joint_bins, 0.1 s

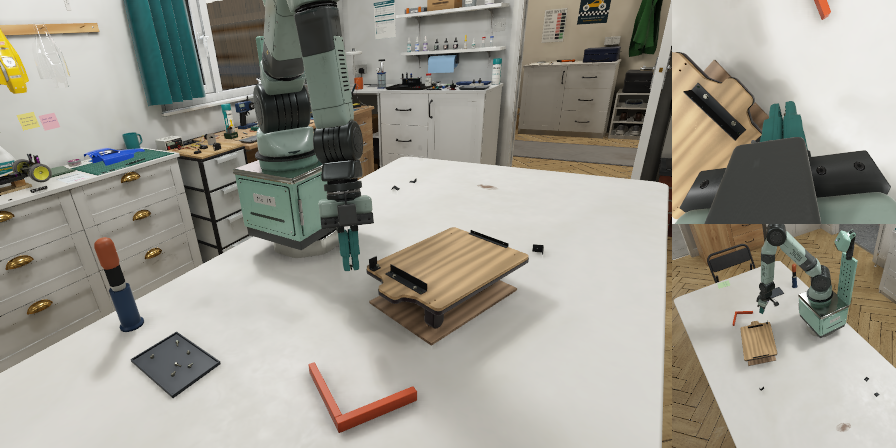R joints 32 34 4 138 45 -11 -26, 319 -228 134, 19 -21 -96, -76 -66 0, 6. Camera 717 -763 517, -57 71 -41, 80 59 -8

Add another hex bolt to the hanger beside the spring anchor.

103 128 119 129 154 128 131 0
